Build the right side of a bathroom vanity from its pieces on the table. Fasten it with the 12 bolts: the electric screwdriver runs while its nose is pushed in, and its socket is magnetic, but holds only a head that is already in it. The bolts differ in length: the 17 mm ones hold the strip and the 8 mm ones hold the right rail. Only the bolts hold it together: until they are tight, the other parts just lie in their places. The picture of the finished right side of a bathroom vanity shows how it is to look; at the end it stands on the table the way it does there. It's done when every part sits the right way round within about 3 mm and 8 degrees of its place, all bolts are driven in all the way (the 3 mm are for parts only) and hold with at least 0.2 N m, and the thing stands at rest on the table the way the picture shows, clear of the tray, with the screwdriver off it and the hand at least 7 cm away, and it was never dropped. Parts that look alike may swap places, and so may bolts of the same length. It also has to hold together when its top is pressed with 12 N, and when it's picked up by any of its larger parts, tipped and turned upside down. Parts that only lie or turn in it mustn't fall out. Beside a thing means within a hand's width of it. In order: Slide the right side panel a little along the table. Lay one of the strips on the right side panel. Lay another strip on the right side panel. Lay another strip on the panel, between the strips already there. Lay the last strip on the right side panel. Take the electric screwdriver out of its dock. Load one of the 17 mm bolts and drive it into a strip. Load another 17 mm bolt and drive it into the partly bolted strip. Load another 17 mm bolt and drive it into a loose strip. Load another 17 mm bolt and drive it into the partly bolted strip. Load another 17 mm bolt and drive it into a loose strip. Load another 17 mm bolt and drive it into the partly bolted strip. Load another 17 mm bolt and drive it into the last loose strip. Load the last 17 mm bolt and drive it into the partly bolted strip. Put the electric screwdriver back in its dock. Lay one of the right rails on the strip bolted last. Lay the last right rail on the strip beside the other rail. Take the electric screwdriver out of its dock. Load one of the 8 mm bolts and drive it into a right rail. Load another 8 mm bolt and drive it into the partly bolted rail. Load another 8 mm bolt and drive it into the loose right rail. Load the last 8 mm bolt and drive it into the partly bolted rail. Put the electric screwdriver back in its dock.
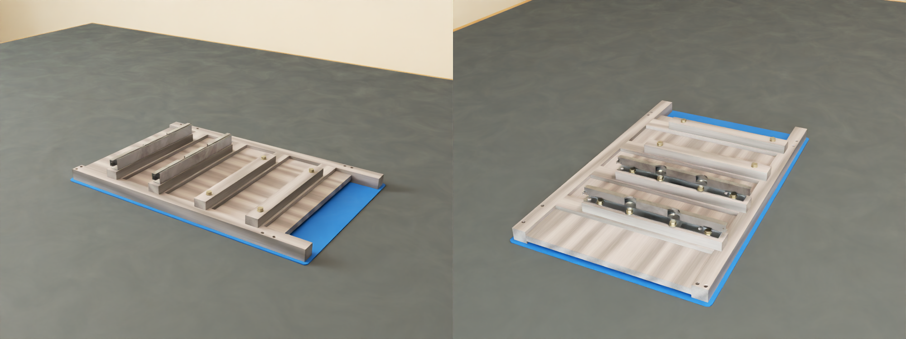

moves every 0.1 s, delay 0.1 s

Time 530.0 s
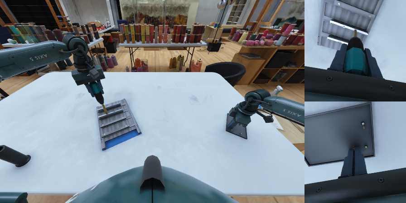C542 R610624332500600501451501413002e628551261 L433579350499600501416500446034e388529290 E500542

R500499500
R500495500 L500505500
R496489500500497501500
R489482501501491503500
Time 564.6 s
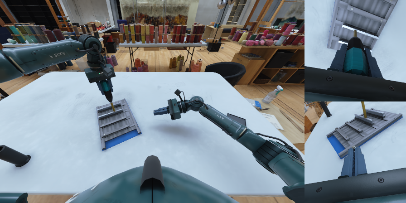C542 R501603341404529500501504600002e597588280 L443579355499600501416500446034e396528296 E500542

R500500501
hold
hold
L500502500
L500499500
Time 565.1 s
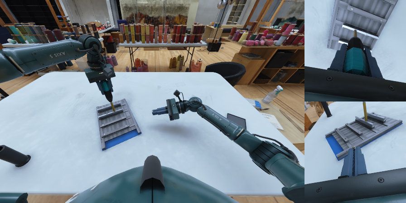C542 R500603342404527500500500600002e596589280 L443579355499600501416500446034e396528296 E500542

L500498500500499499500
L500499500500497500500
L500498500500497500500
L500497500500498500500
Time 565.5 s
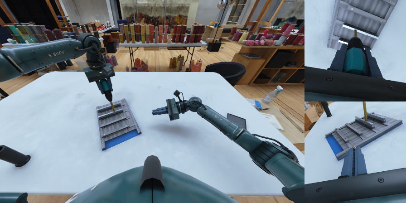C542 R500603342404527500500500600002e596589280 L443579355499600501417500445034e396528296 E500542

L500496500
L500494500
hold
hold
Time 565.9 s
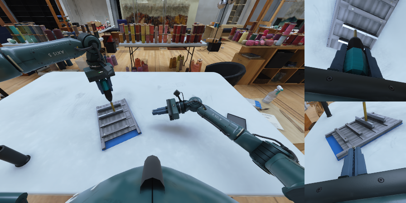C542 R500603341404527500500500600002e596589279 L443578355499600501418500443034e396527296 E500542

hold
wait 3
L500495500
L500491500
L501487500
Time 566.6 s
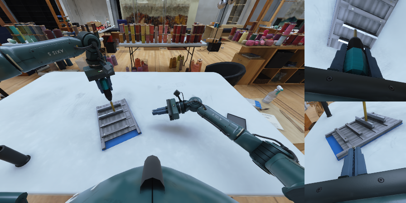C542 R500603342404527500500500600002e596589279 L443577355499600501418500443034e396527296 E500542

L501485499
L505478499
L510472498
L523468495500501500500
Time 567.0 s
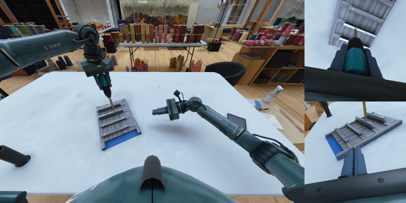C542 R500603342404527500500500600002e596589279 L443571355499600501418500443034e397524296 E500542

L536468491
L545471489500501500500e525481509
L548475489500501500500
L550479489
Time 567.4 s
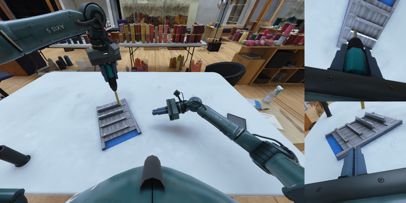C542 R500603342404527500500500600002e596589279 L457558352499600501417500444034e405518299 E500542

L551484489500501500500
L551488488
L552491488500501500500
L552497488500501499500
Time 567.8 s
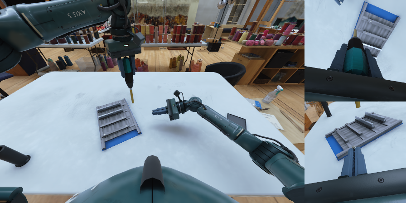C542 R500603342404527500500500600002e596589279 L478551347499600501416499445034e419513303 E500542

L550504489
L538512491500501500500e526500505
L523516494
L509513497
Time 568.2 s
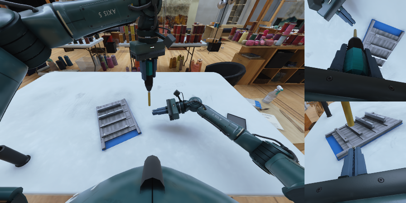C542 R500604342404527500500500600002e595589279 L498553342499600501416500446034e433512306 E500542

L502508500
L500502500
hold
hold
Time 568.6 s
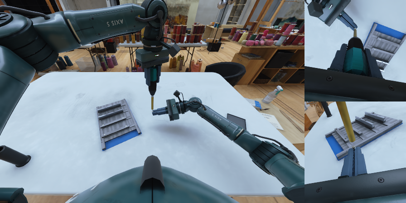C542 R500604342404527500500500600002e596590279 L500558342499600501416500446034e435514307 E500542

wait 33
L500498500
R500499500e503503502
hold
R500500499e504507503 Le502506497
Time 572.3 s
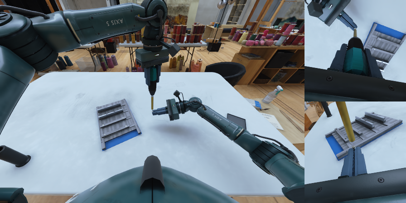C542 R500603342404527500500500600002e596589280 L500557342499600501416500446034e435513307 E500542

L500498500
hold
hold
hold
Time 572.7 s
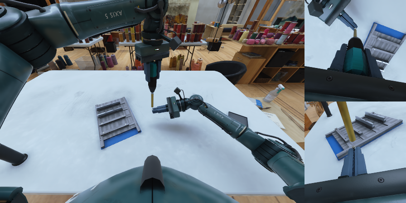C542 R500600341404527500500500600002e597587280 L500553342499600501416500446034e435512306 E500542

hold
hold
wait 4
L501501499
L501506498
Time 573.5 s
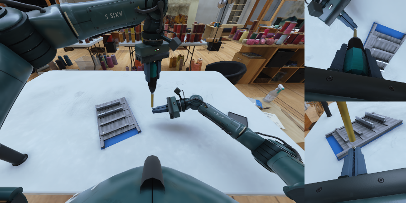C542 R500600341404527500500500600002e597588280 L500554342499600501416500446034e435512306 E500542

L501509497
L500507499
R500499500 L500504500
L500503500
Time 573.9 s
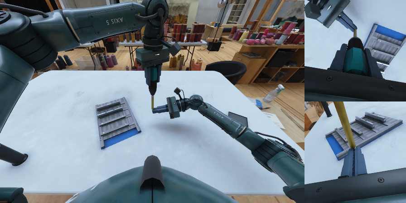C542 R500600341404527500500500600002e597588280 L501557341499600501416500446034e435513307 E500542

L500504500
L500505500
R500497501500500502500 L500506500
R499497501500500504500
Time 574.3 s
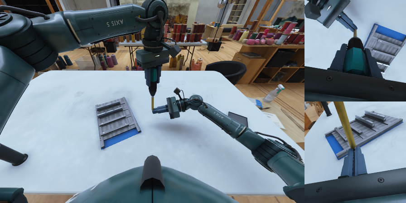C542 R500601341404528500500500600002e597587280 L501558341499600501416500446034e435514307 E500542

R499497500500500508500 L500504499
R499497500501500512500 L500504499
R499498500500500514500
R498497500500500515500
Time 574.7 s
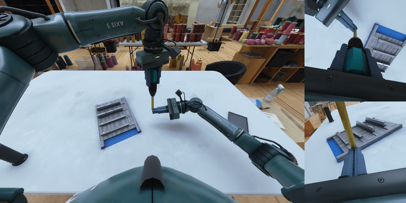C542 R500600342401517500500500600001e595591278 L501559341499600501416500446034e434514307 E500542

R498497500500500513500
R499497499500500508500
R499497500500500504500 L501502499
L501499499
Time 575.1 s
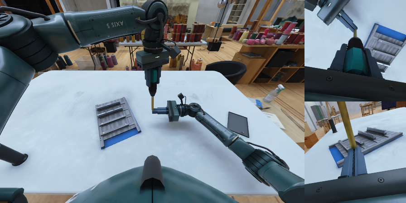C542 R500600342400503500500500600002e591596275 L501559341499600501416500446034e434514307 E500542

hold
L500500499
R500499499
hold
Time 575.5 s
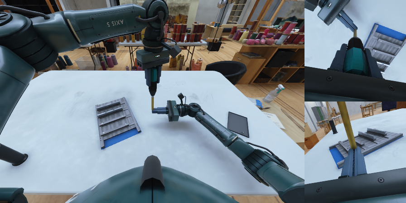C542 R499600342400502500500500600001e590596275 L501558341499600501416500446034e435514307 E500542

hold
hold
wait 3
R500500500500500500514
R500500500500500500508
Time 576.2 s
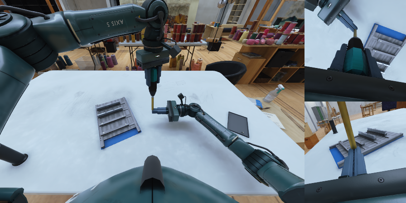C542 R499600341400502500500500600001e591596275 L501558341499600501416500446034e435514307 E500542

R500499500
R503499500 L500497499
R507499500 L500492500
R517500500495500499500 L493487502
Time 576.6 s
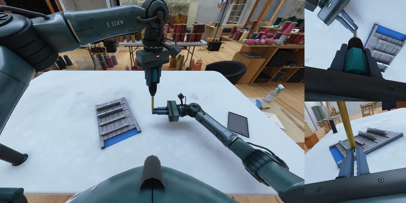C542 R500600342400502500500500600008e591596275 L501558341499600501416500446034e435513307 E500542

R525502498488500496500 L485482505
R534502496479502491500 L472484509
R540503493470503487500 L461489513
R542503493465505485500 L454495514
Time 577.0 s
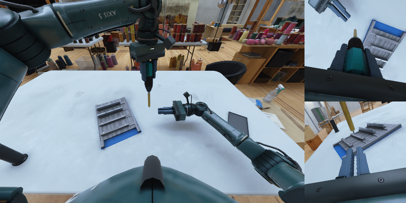C542 R512600340401511500503522597008e603589273 L492552344499600501416500446034e428512305 E500542

R541503493464507485500 L452498513
R541503493463510484500 L453500513
R542503492463512484500 L453502514
R542503493463514484500 L453504514e473504490
